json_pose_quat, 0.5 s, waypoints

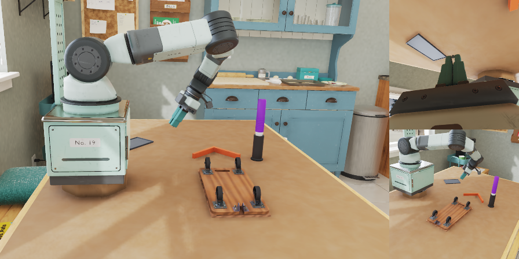R 261 299 119, -52 2 -85, 36 -90 -24, 6. Camera 144 -1026 453, 14 95 -26, 99 -14 4
{"arm": {"position": [0.261, 0.299, 0.119], "rotation": [0.071, -0.939, -0.212, 0.260], "gripper": 0.006}}

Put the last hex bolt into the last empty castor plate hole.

{"arm": {"position": [0.325, 0.150, 0.120], "rotation": [0.082, -0.968, -0.221, 0.087], "gripper": 0.000}}
